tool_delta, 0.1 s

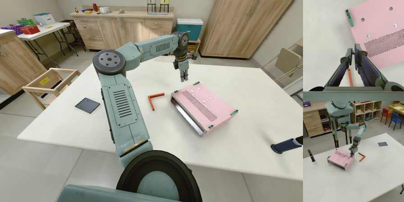R 216 405 556, 34 94 4, 12 0 -99, 6. Base. Camera 574, 0 75 66, 100 0 0

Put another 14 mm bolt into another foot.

R544504519499480503495 B500500500
